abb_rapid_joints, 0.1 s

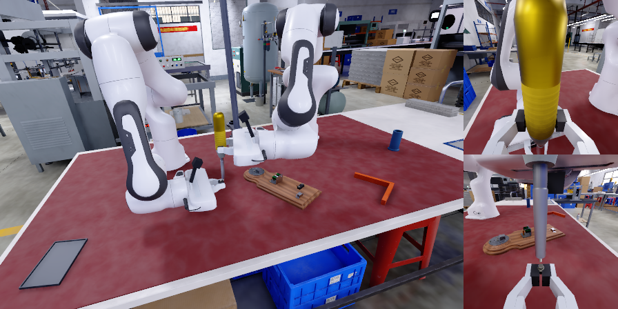R joints -18 35 11 137 80 85 10, 460 -200 95, 0 100 0, 100 0 0, 3. L joints 41 32 -2 113 112 79 33, 460 -185 229, -26 -96 4, -97 26 0, 33. Camera 1099 -320 519, -87 22 -44, 28 96 -6
T_ROB_R: MoveAbsJ [-18.4,35.0,10.8,136.8,79.8,85.4,9.8], vmax, fine, tool0;
T_ROB_R: g_MoveTo 2.8;
T_ROB_L: MoveAbsJ [40.9,31.7,-2.2,113.0,112.0,79.2,33.1], vmax, fine, tool0;
T_ROB_L: g_MoveTo 33.4;

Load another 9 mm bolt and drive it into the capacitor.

T_ROB_R: MoveAbsJ [-18.3,35.0,10.8,136.7,79.8,85.3,9.8], vmax, fine, tool0;
T_ROB_R: g_MoveTo 5.4;
T_ROB_L: MoveAbsJ [40.8,31.4,-2.2,113.1,111.8,79.3,33.4], vmax, fine, tool0;
T_ROB_L: g_MoveTo 0.0;
